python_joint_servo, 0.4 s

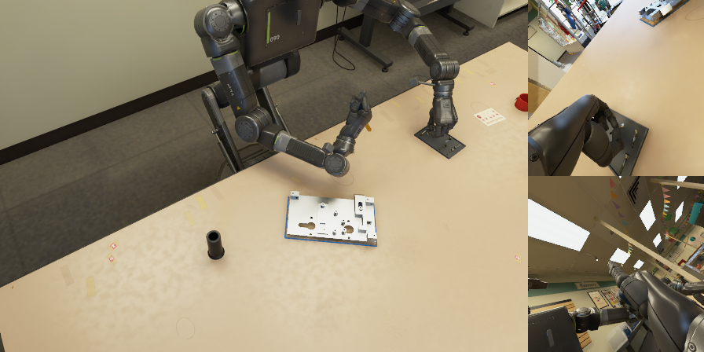R joints 35 -1 -28 62 142 -94 -10, 373 41 248, -87 32 38, 48 69 54, 0, tips 67 94 79, 21 46 83, 5 40 80, -12 36 75, -29 46 77. L joints 35 58 -39 91 68 -52 -10, 509 343 23, -1 1 -100, -88 48 1, 0, tips 18 -37 106, 19 -52 107, 7 -44 69, -10 -41 61, -21 -40 56. Torso joints 272. Base. Camera 1072 -720 1057, -54 35 -77, 54 84 0
right.servo_j([0.609, -0.020, -0.483, 1.086, 2.486, -1.644, -0.177])
right.gripper.move(0.000)
right.move_thumb(0.067, 0.094, 0.079)
right.move_index(0.021, 0.046, 0.083)
right.move_middle(0.005, 0.040, 0.080)
right.move_ring(-0.012, 0.036, 0.075)
right.move_little(-0.029, 0.046, 0.077)
left.servo_j([0.612, 1.010, -0.685, 1.595, 1.194, -0.909, -0.174])
left.gripper.move(0.000)
left.move_thumb(0.018, -0.037, 0.106)
left.move_index(0.019, -0.052, 0.107)
left.move_middle(0.007, -0.044, 0.069)
left.move_ring(-0.010, -0.041, 0.061)
left.move_little(-0.021, -0.040, 0.056)
torso.move(0.272)
base.move(0.000, 0.000, 0.000)

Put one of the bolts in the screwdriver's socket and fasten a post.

right.servo_j([0.610, -0.020, -0.484, 1.086, 2.485, -1.646, -0.179])
right.move_thumb(0.064, 0.096, 0.080)
right.move_index(0.021, 0.046, 0.079)
right.move_middle(0.006, 0.041, 0.075)
right.move_ring(-0.012, 0.037, 0.071)
right.move_little(-0.029, 0.046, 0.075)
left.servo_j([0.625, 1.000, -0.683, 1.606, 1.235, -0.949, -0.163])
left.move_thumb(0.018, -0.039, 0.105)
left.move_index(0.019, -0.051, 0.107)
left.move_middle(0.006, -0.044, 0.069)
left.move_little(-0.021, -0.039, 0.056)
